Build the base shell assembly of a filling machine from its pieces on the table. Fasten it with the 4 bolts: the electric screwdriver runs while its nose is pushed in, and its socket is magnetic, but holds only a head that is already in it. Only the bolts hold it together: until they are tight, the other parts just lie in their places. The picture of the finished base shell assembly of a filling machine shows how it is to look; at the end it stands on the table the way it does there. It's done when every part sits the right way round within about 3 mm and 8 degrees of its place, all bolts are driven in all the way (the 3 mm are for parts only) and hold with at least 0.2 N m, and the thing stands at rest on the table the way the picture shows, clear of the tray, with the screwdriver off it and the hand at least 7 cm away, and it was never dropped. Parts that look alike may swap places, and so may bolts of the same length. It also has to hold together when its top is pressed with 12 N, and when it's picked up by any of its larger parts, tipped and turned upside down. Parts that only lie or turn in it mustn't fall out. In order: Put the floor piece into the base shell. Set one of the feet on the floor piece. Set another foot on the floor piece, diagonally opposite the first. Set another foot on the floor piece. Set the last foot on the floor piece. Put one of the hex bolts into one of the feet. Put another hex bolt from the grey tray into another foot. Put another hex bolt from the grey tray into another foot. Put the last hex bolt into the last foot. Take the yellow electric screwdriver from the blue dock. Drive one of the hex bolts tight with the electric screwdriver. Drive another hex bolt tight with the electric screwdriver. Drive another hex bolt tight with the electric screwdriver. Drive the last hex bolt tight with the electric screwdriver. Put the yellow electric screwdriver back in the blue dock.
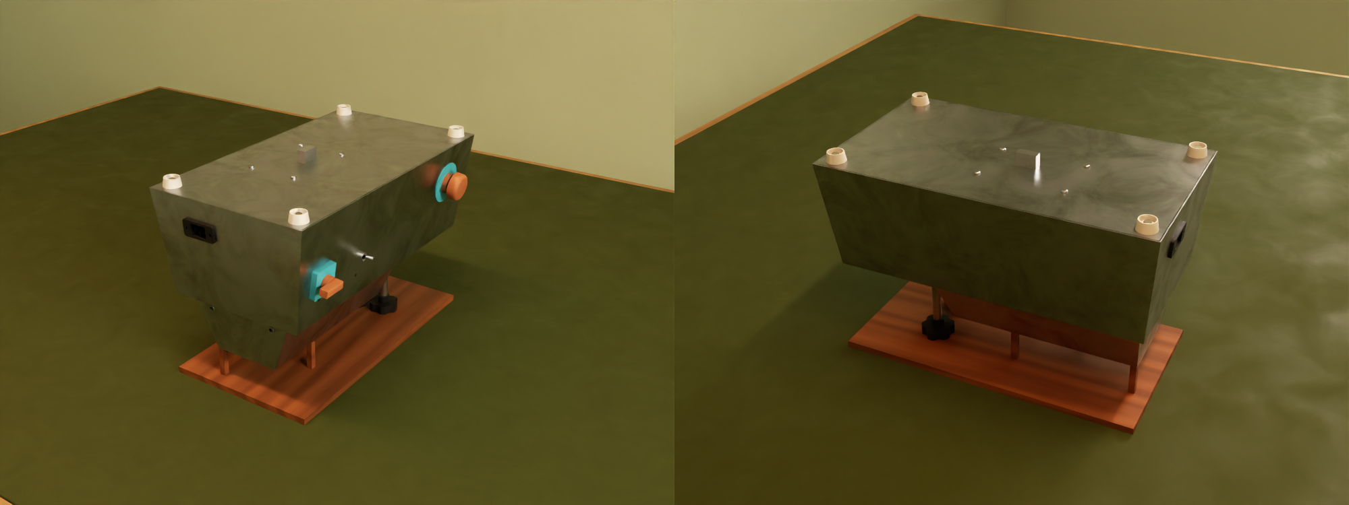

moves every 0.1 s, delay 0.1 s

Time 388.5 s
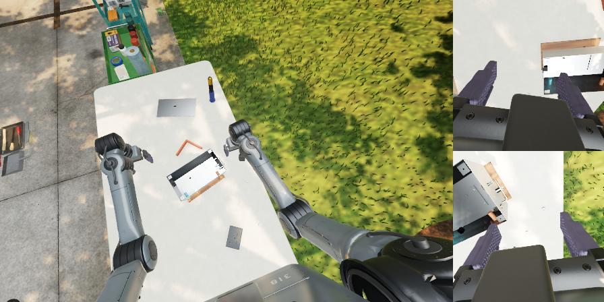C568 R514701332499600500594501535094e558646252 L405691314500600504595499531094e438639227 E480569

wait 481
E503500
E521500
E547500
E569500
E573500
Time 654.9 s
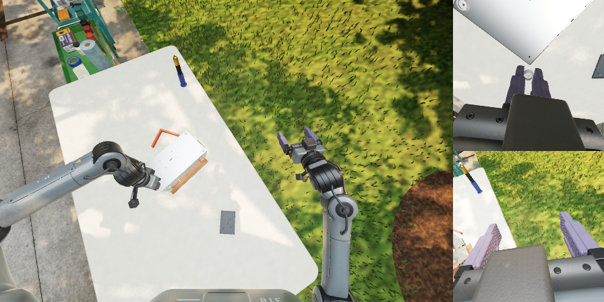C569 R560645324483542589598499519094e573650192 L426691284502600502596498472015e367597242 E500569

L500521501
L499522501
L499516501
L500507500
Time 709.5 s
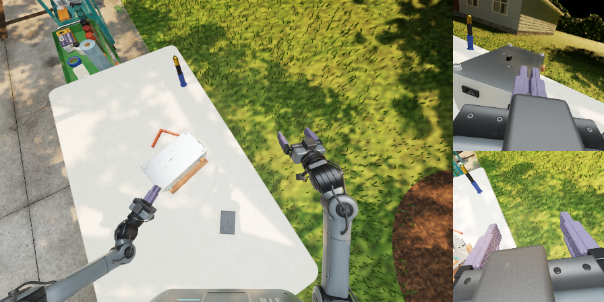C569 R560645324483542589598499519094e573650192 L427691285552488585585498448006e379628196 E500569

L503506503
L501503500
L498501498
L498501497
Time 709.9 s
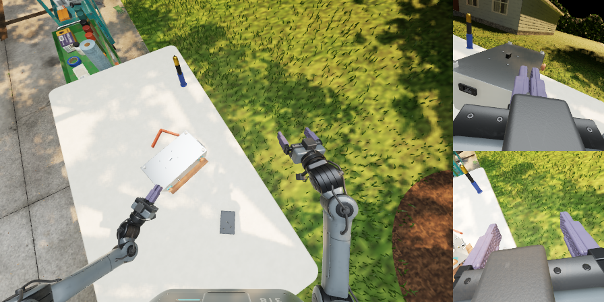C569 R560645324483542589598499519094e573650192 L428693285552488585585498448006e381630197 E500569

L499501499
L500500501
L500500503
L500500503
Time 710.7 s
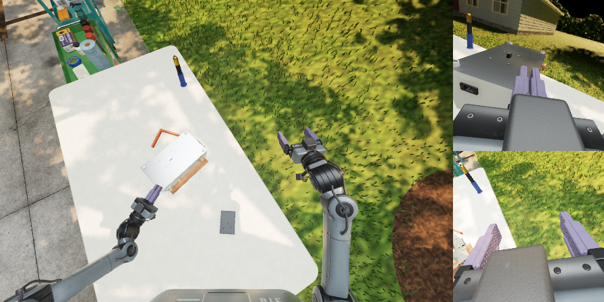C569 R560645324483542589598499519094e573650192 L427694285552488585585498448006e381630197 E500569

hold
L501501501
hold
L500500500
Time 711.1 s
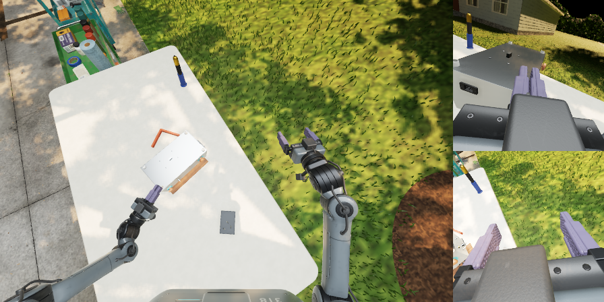C569 R560645324483542589598499519094e573650192 L427694285552488585585498448006e382630197 E500569

L499500499
hold
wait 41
L500501500
L500502499
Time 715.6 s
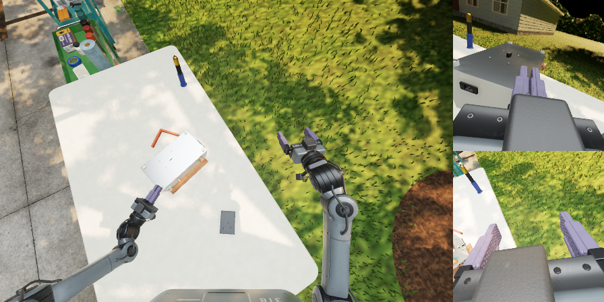C569 R560645324483542589598499519094e573650192 L427694285552488585585498448006e382630197 E500569

hold
L500502500
hold
hold
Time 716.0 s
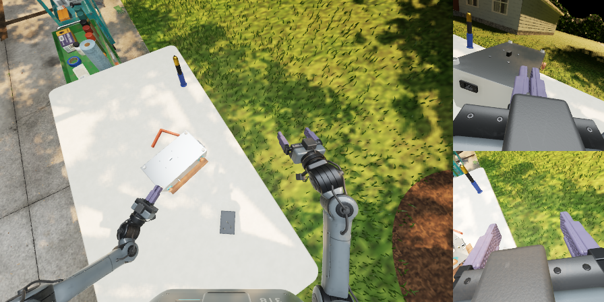C569 R560645324483542589598499519094e573650192 L427695285552488585585498448006e382631196 E500569

hold
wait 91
L500500500500500500515
L500500500500500500512
hold
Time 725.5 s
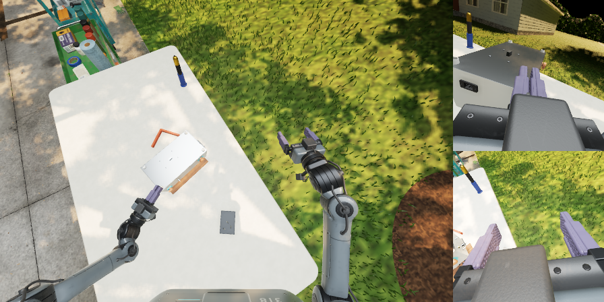C569 R560645324483542589598499519094e573650192 L427695285552488585585498448006e382631197 E500569

hold
L499495498
L497487495
L499481490499501504500
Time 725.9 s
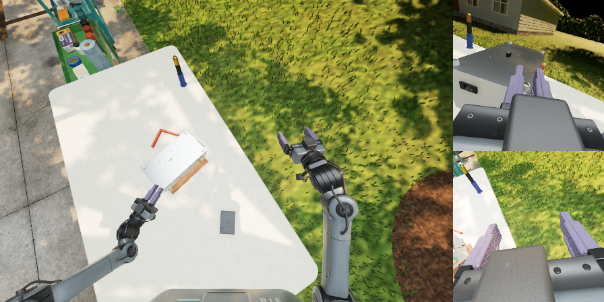C569 R560645324483542589598499519094e573650192 L427694285552488585585498448018e382630196 E500569

L506477483497503510500
L518481478495504515500
L532491474493506518500
L543502472492508521500
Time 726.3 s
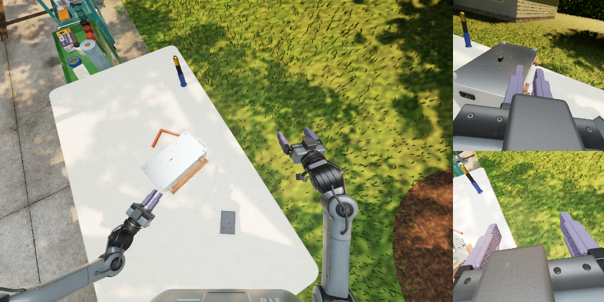C569 R560645324483542589598499519094e573650192 L431686278555499583583507445018e369616197 E500569

L547511472492510524500
L546516474492512525494e494490512
L546518476491515526500
L544520477491517526500
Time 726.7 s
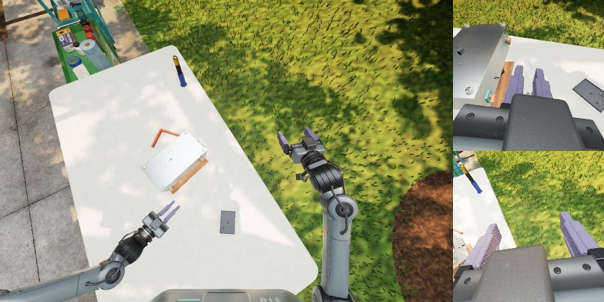C569 R560645324483542589598499519094e573650192 L454692264562533571565528430018e364608200 E500569

L544524477491519525504
L543527477490520524500
L543529477489521523500
L541531476489523522500
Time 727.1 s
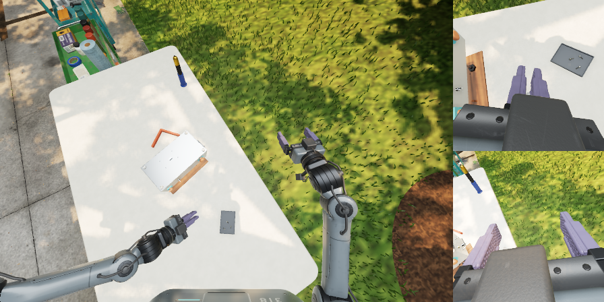C569 R560645324483542589598499519094e573650192 L471703254561562550535536413012e366613205 E500569

L540531477489524520500
L537532479489523518500
L535534481489523516500
L533536483489522514500
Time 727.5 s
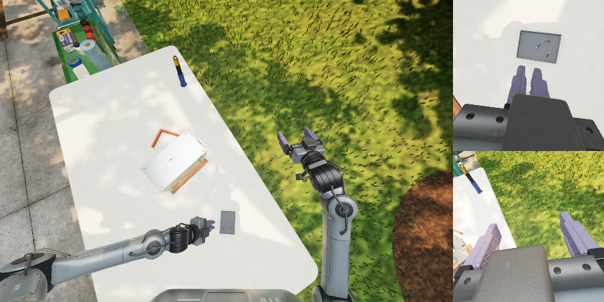C569 R560645324483542589598499519094e573650191 L489720241549586514487523404012e379627215 E500569

L530539485489521512500
L525541487489518509500
L518541490490515507500
L510535493493511505500
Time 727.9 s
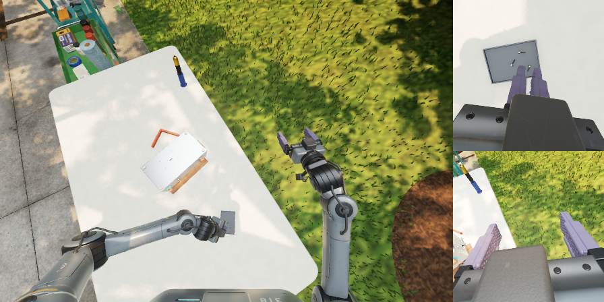C569 R560645324484542589598499519094e573650191 L499735234536593491459507409012e401641227 E500569

L504525496497505503500
L500515498499501501500
L499506499
L500501500
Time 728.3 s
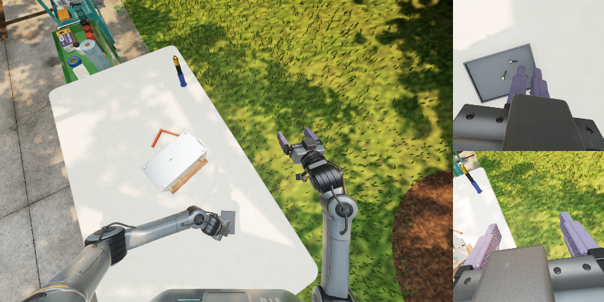C569 R560645324483542589598499519094e573650192 L501747231530593481449499414012e412644230 E500569

hold
hold
L500500500
hold
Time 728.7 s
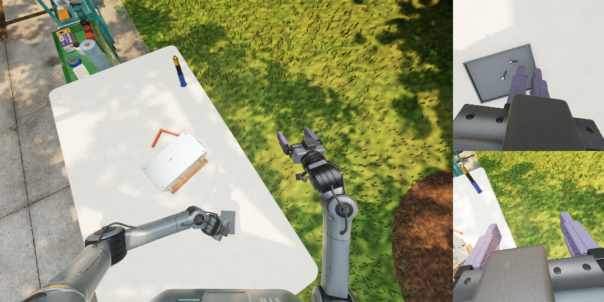C569 R560645324483542589598499519094e573650192 L501747231530593481449499414012e412644230 E500569

hold
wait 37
L501502500
L503507501
L503509501
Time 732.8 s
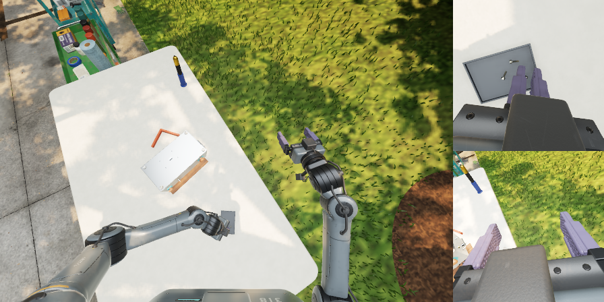C569 R560645324483542589598499519094e573650192 L501747231530593481449499414012e412644230 E500569

L501509501
L499506500500500501500
hold
hold
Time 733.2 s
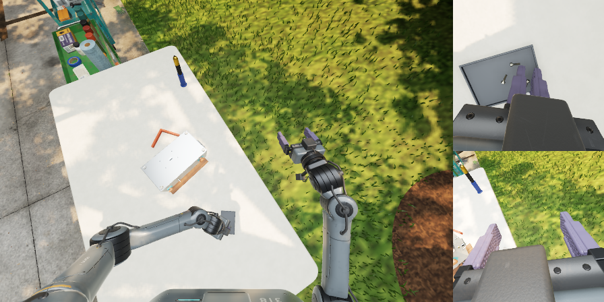C569 R560645324483542589598499519094e573650192 L502751232530594481449499414012e415645230 E500569

L500500500500500500488
hold
hold
hold
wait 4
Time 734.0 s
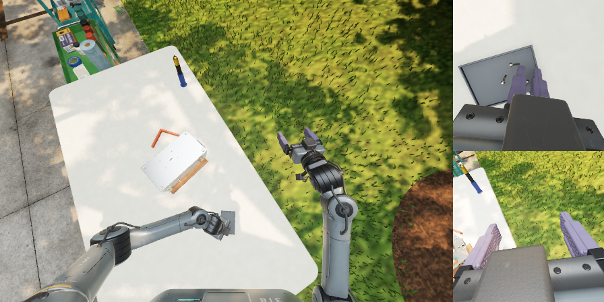C569 R560645324483542589598499519094e573650192 L502751232530594481449499414012e415645230 E500569

hold
hold
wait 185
L500498500e498499504
L500490500
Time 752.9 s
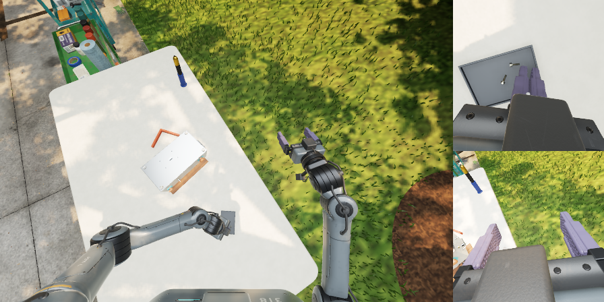C569 R560645324483542589598499519094e573650192 L502751232530594481449499414006e415645230 E500569

L498479503501499499500
L492469508502495496500
L484463513504492494500
L476462517505489493500
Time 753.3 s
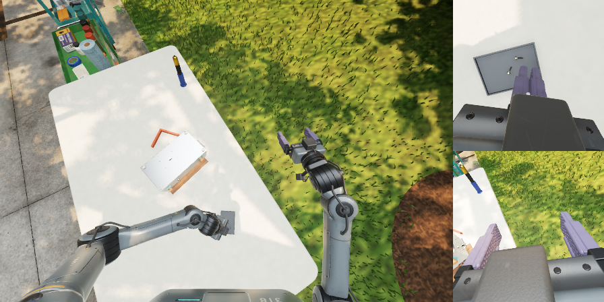C569 R560645324483542589598499519094e573650192 L500740234534593485454503411006e408643230 E500569

L472463520505488491500
L469465522505487489500
L467468525506486488500
L466471526506485487500
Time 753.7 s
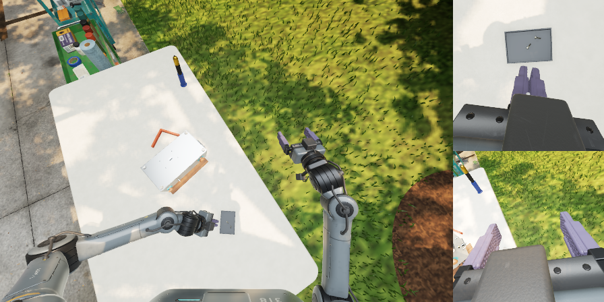C569 R560645324483542589598499519094e573650192 L488724244548588500472515405006e387632225 E500569

L466473527506485486500
L465473529506485485500
L464473530505485485500
L463474529505485484500
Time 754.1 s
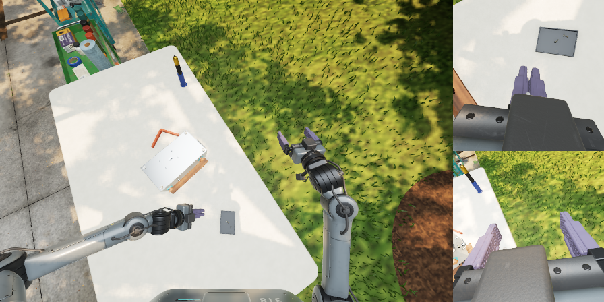C569 R560645324483542589598499519094e573650192 L474711257563576519498526403006e371618216 E500569

L463474529505485482500
L461476529504485482500
L460477530504486481500
L459478530504487481500
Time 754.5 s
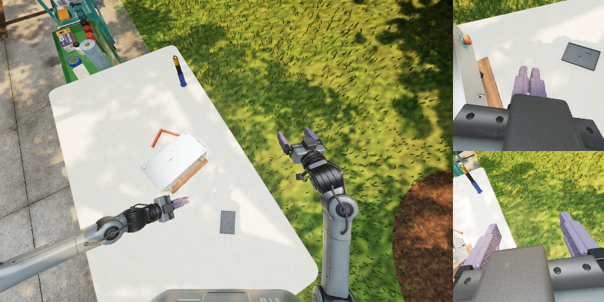C569 R560645324483542589598499519094e573650192 L458699270573556538527528408006e362605211 E500569

L459480530504488481500
L460481529504489480500
L460482529503490480500
L459483529503491481500
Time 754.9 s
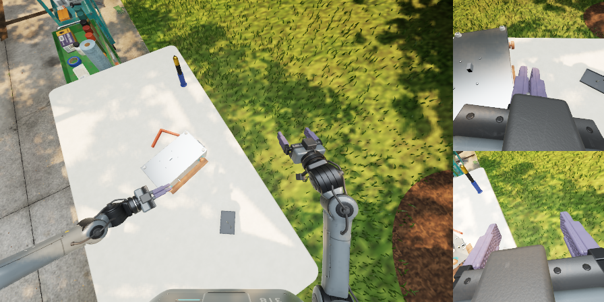C569 R560645324483542589598499519094e573650192 L441689284578532554549521416006e360600208 E500569

L457485529503491481500e507514499
L456489529503492482500
L456493529503494483500
L456499527502495484500
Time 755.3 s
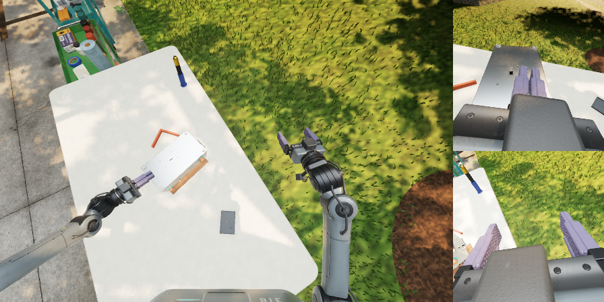C569 R560645324483542589598499519094e573650192 L421682297577508564563509423006e363606207 E500569

L458505524502495486500
L468516518502496488500
L481524512502497491500
L494523507501498495500
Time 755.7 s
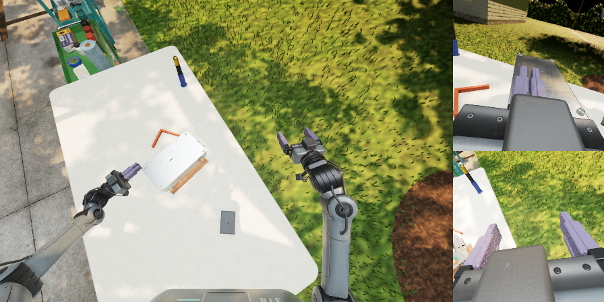C569 R560645324483542589598499519094e573650191 L405685306573490568568498427006e374622209 E500569

L500517504
L500509502
hold
hold
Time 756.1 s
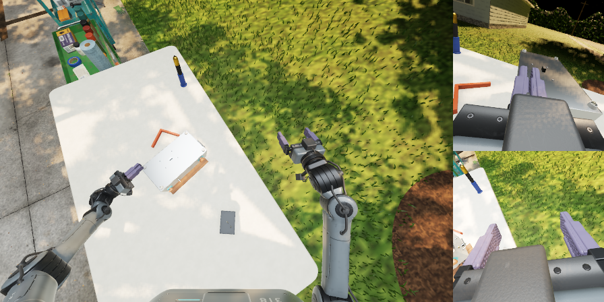C569 R560645324483542589598499519094e573650191 L404691308572488569569496427006e382631214 E500569

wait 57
L500501500
L501503502
L502505503
L502506503
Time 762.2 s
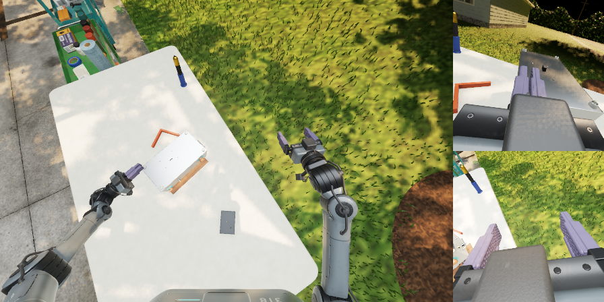C569 R560645324483542589598499519094e573650191 L404691308572488569569496427006e383631215 E500569

L501506501
L500504499
L498502498
L498502497
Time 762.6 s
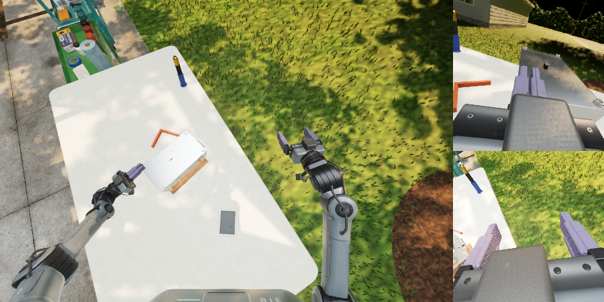C569 R560645324483542589598499519094e573650191 L405694309572488569569497427006e385633217 E500569

L498502496
L498502498
L499502500
L500502501
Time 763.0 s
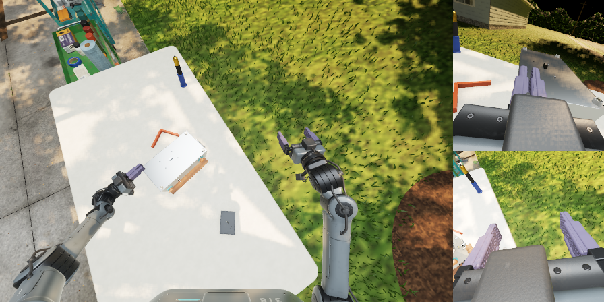C569 R560645324483542589598499519094e573650191 L404694308572487568569497427006e386633217 E500569

L500502502
L500502501
L500502499
L500502498
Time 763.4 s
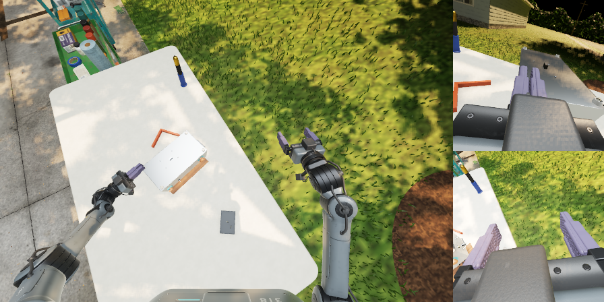C569 R560645324483542589598499519094e573650191 L404694308572488568568496427006e386633217 E500569

hold
L500503499
L501503500
hold
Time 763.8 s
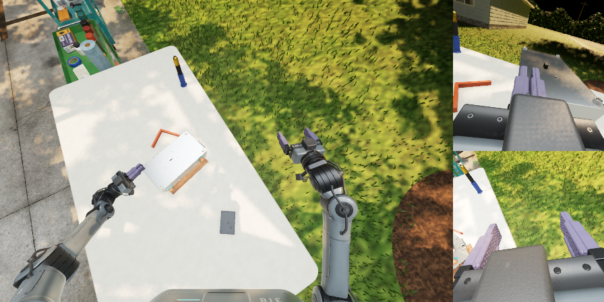C569 R560645324483542589598499519094e573650191 L404694308572487569569497427006e386633217 E500569

L500503499
hold
hold
hold
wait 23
